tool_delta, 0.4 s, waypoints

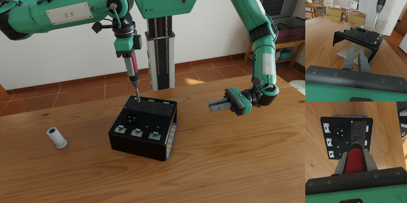R -96 304 511, 1 100 0, 10 0 100, 36. L 194 463 460, -98 8 -16, -16 0 99, 11. Camera 624, -5 67 74, 100 8 0

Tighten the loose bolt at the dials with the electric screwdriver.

R562495499501502500464 L500500501501500500500
